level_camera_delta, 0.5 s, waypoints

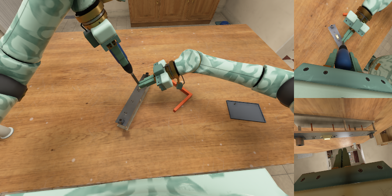R -21 403 327, -86 51 -8, 9 0 -100, 2. L -82 263 322, 33 94 3, 44 -13 -89, 37. Base. Camera 515, 0 84 54, 100 0 0

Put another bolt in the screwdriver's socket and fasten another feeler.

R500500500500500500498 L500500501499497499490 B500500500
